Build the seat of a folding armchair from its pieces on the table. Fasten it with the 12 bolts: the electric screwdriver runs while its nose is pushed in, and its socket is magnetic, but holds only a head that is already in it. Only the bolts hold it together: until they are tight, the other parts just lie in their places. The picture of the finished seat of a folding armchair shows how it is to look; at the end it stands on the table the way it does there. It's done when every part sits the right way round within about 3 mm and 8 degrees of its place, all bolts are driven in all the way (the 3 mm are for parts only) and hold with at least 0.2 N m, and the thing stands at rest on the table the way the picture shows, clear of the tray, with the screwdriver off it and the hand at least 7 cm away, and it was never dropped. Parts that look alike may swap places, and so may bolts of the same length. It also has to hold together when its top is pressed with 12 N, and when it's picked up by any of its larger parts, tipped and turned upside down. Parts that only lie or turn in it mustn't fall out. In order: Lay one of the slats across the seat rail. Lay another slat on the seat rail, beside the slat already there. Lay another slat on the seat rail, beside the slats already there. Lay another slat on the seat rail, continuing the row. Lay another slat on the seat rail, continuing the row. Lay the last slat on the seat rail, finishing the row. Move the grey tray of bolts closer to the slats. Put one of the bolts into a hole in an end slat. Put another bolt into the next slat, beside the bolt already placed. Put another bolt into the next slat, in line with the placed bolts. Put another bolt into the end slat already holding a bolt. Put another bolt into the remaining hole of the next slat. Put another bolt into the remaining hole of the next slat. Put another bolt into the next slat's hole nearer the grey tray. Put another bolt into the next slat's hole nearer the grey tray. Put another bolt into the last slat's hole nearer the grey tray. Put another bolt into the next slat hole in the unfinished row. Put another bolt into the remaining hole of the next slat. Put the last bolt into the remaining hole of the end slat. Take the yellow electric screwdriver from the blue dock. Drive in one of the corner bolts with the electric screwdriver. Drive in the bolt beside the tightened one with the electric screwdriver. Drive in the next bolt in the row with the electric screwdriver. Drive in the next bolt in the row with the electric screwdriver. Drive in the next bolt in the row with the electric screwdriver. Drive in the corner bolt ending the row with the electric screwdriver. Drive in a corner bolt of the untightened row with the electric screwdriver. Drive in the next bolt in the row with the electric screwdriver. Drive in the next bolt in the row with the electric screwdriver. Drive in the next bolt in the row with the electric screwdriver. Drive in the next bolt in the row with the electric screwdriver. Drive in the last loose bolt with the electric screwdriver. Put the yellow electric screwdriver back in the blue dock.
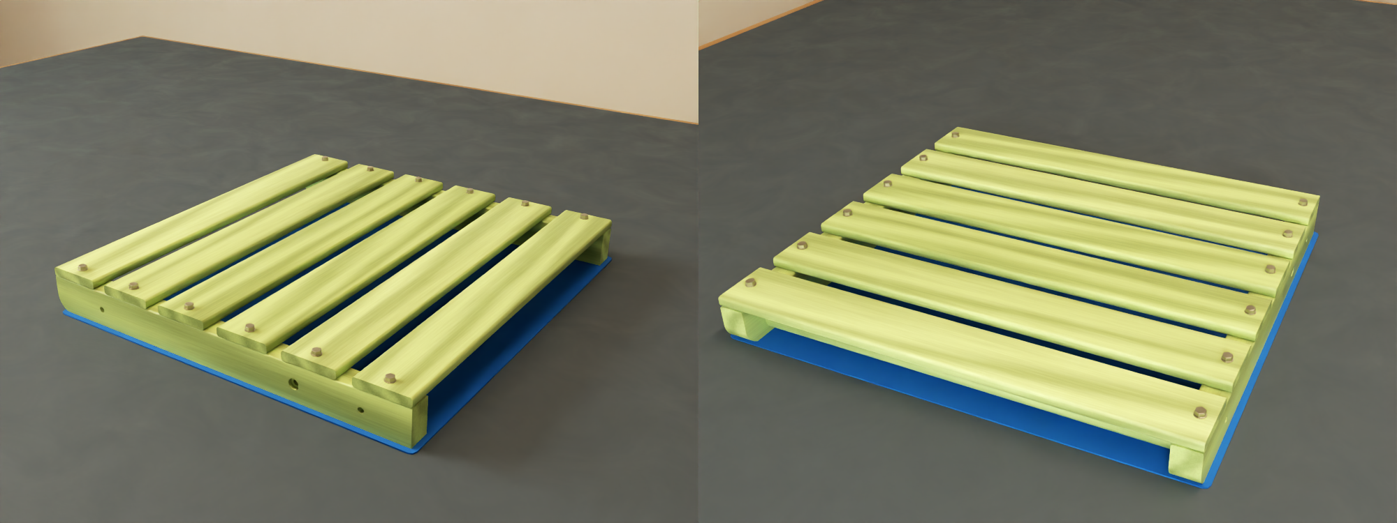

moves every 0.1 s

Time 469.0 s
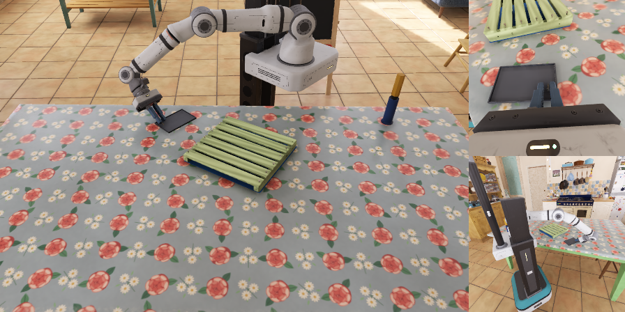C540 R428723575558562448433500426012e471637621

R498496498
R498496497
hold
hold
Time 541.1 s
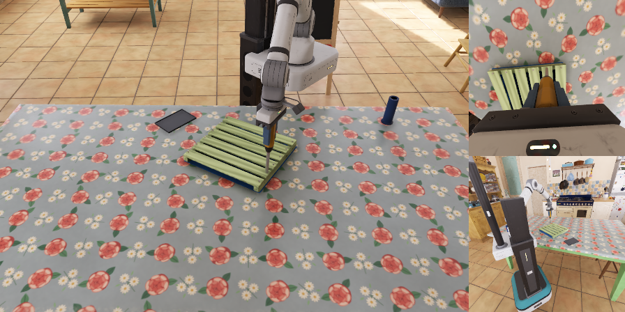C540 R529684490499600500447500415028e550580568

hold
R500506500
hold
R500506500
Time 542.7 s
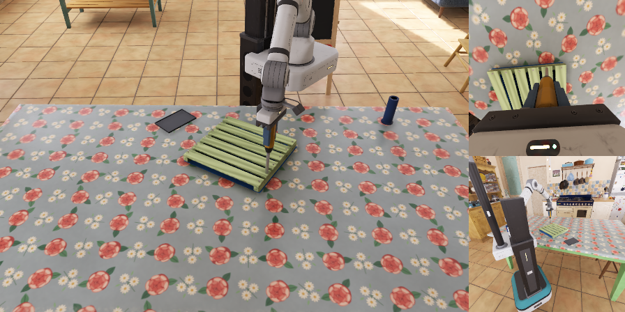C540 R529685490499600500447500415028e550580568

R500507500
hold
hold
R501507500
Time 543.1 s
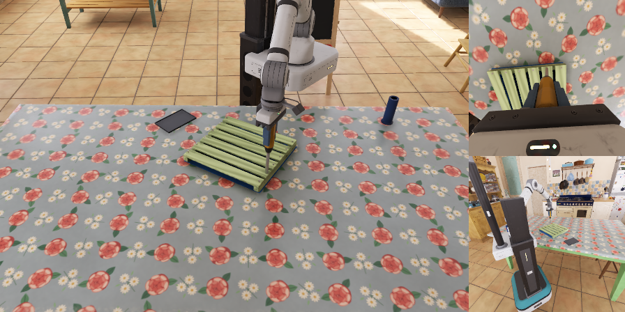C540 R529685490499600500447500415028e550580568

hold
hold
hold
R501503500
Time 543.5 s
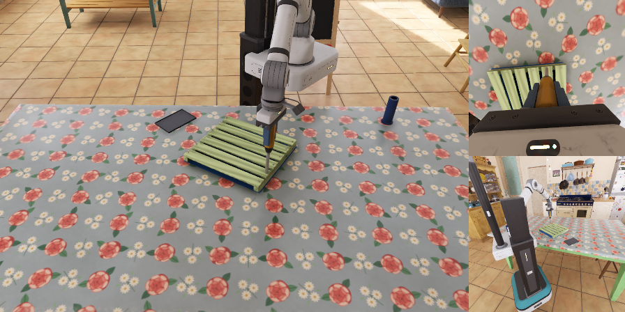C540 R529685490499600500447500415028e550580568

R501497500
R498489496
R494483490
R488482482
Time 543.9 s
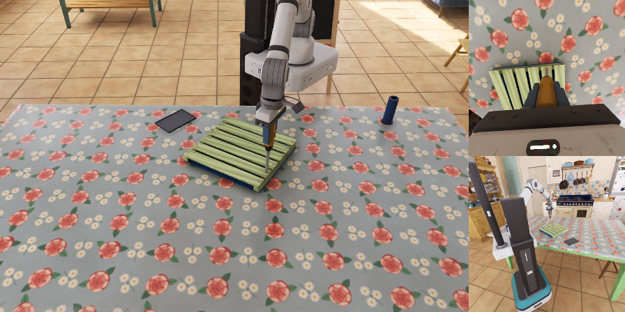C540 R528681488499600501447500415028e550580568

R485491478499500500500
R486501479
R490505485
R494504493
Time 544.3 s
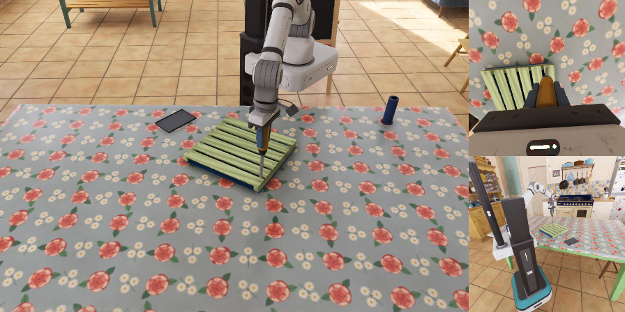C540 R523680480499600500447500415028e547586563

hold
hold
hold
R500499500
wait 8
R501500500
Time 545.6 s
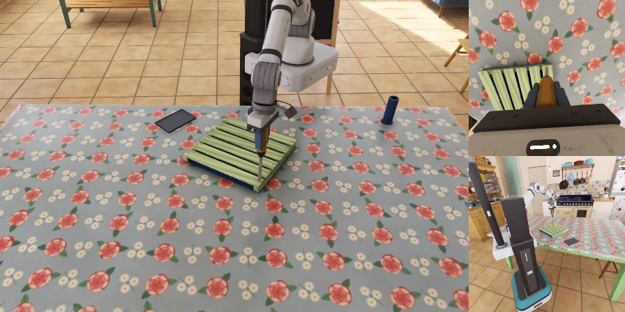C540 R522681480499600500447499415028e546587563

R501503499
R501505498
R500507499
R501507500
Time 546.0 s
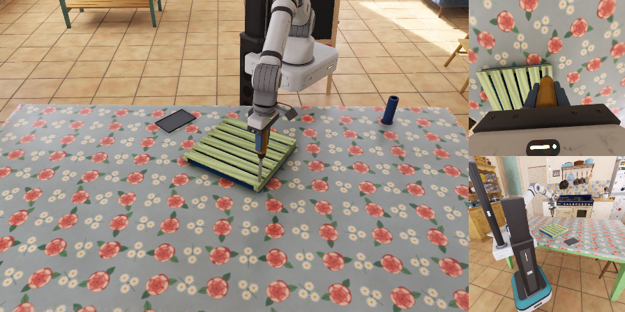C540 R522682479499600499447499415028e546588562

R501506501
hold
R501505500
hold
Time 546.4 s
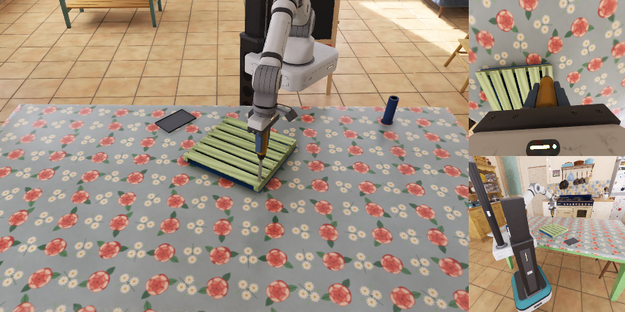C540 R522683479499600500447499415028e546588562

R501505500
R501505500
R501506500
hold
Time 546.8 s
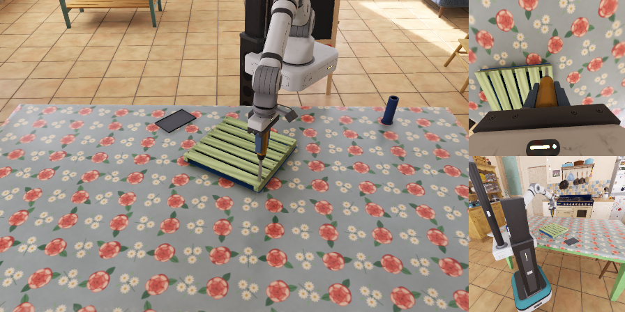C540 R522684479498600500447499415028e546589562

R501506500
hold
hold
R501506500
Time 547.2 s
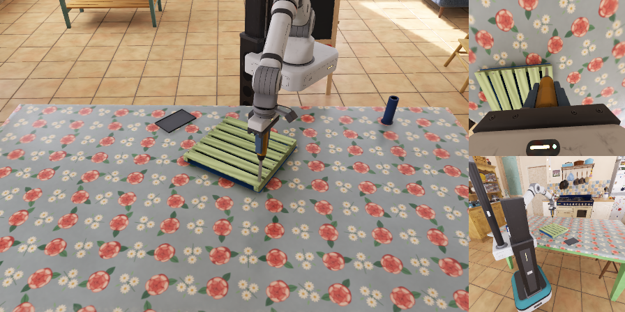C540 R522684479498600500447499415028e546589562

hold
hold
R501506500
hold
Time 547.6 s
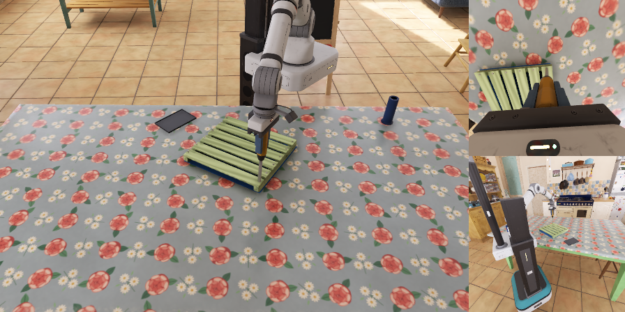C540 R522684479498600500447499415028e546589562

R501507500
hold
hold
R501506500
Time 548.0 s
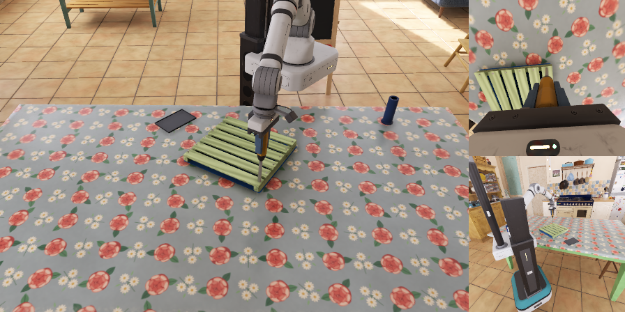C540 R522684479498600500447499415028e546589562

hold
R501506500
hold
R501507500
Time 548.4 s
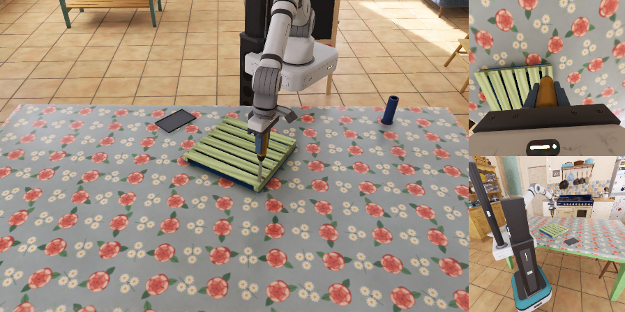C540 R522684479498600500447499415028e546589561

hold
R501506500
hold
R501506500
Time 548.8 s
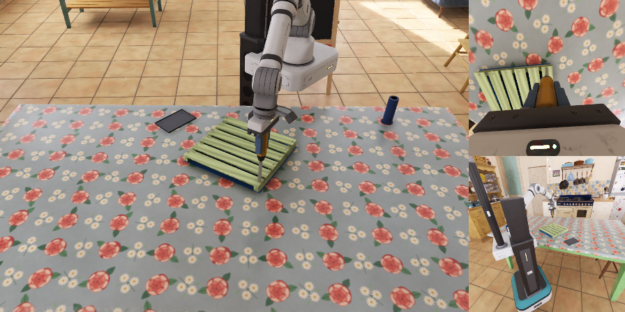C540 R522684479498600500447499415028e546589561

hold
R501507500
hold
hold
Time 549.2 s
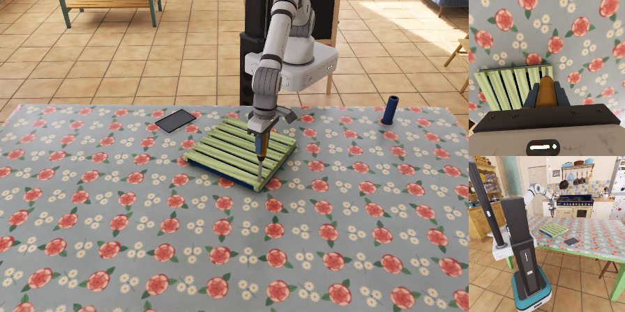C540 R522685479498600500447499415028e546589561

hold
hold
hold
hold
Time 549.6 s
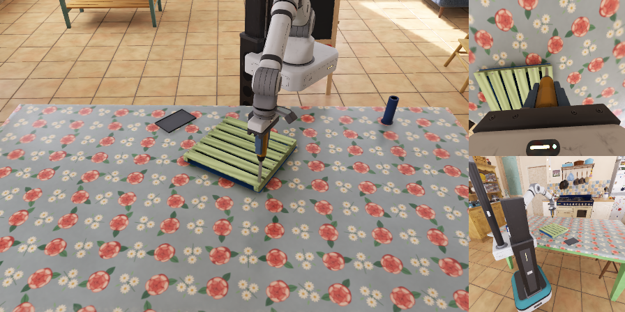C540 R522685479499600500447499415028e546589561

hold
hold
R501507500
hold
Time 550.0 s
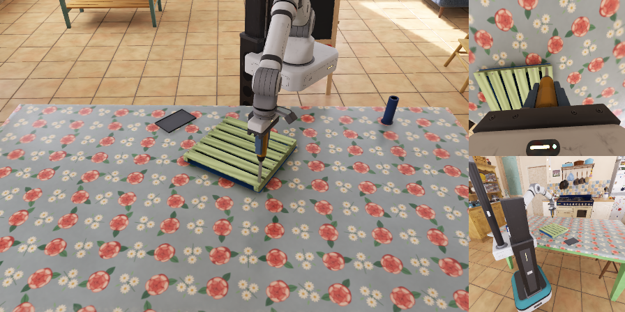C540 R522685479498600500447499415028e546589561

hold
hold
hold
hold
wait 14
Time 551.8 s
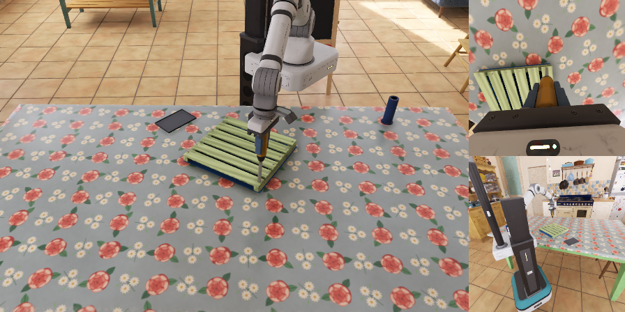C540 R522685479498600500447499415028e546589561

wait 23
R501505500
R501499500
R501491501
R499479503
R495467506
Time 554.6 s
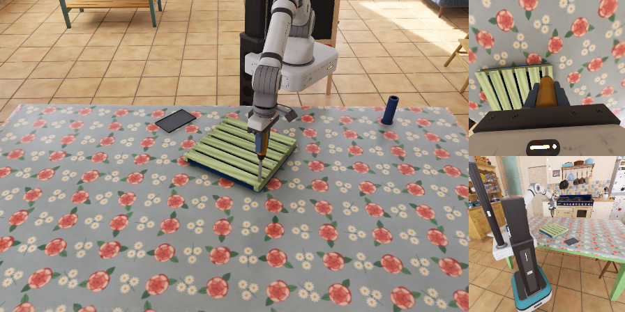C540 R522682480499600500447499415028e547587563

R483462512
R471467518
R461475524
R457482527
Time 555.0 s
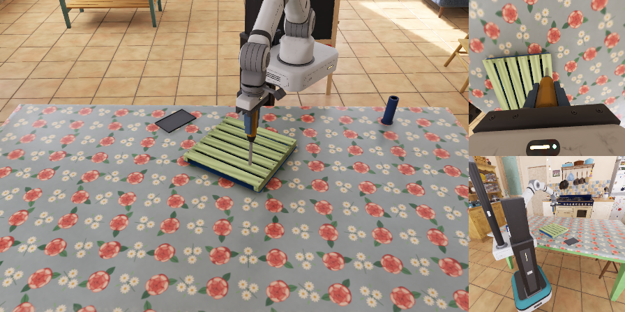C540 R514669485499600500447499415028e543581569

R455489529
R455493529
R455495529
R455497529
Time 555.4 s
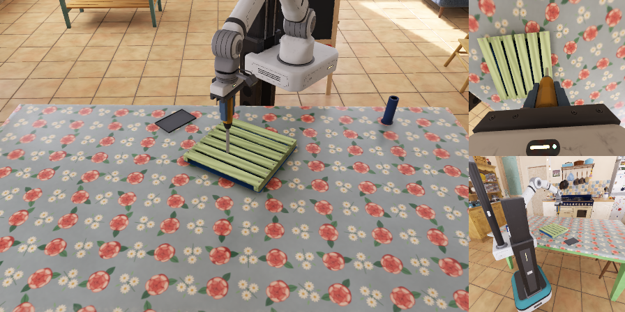C540 R494665498499600500447499415028e535577576

R453501529
R453503529
R455506529
R458510529
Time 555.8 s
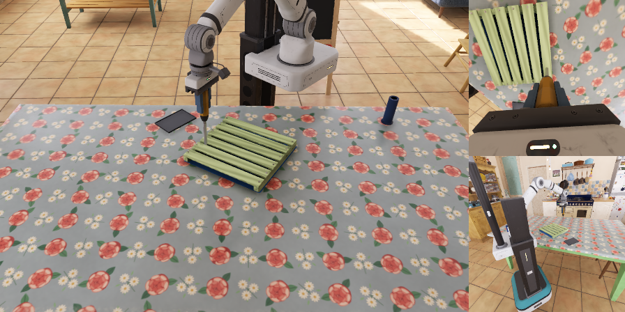C540 R477666508500600500447500415028e526578581

R463514526
R468516521
R478516514
R487516508
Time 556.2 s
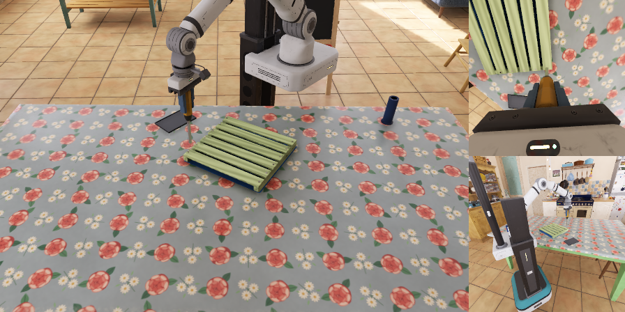C540 R462673518500600500447500415028e519581583

R494514504
R498511502
R499507501
R500505500
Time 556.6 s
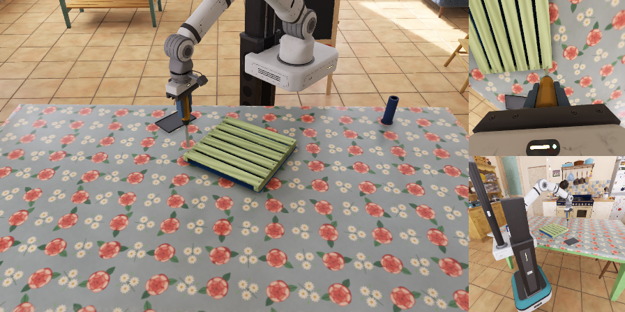C540 R460678519499600500447500415028e517583583

R500503500
R500502500
R500501500
R500501500
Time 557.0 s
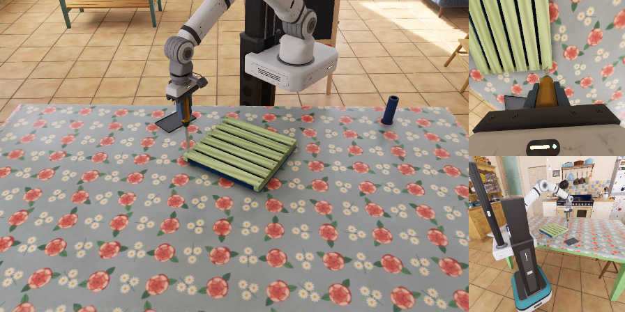C540 R460679519499600500447500415028e517583582

R501501500
R501501501
hold
R500499500
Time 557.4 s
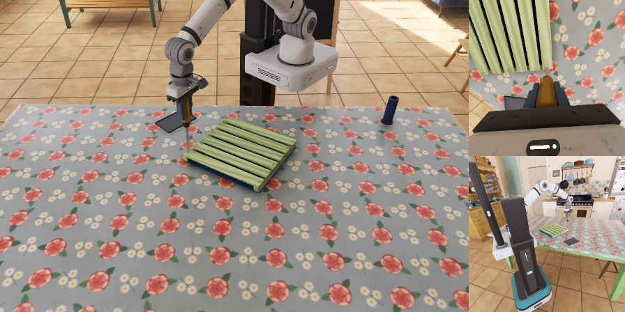C540 R460680519499600500447500415028e517583582

hold
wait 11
R500500498
R500500497
hold
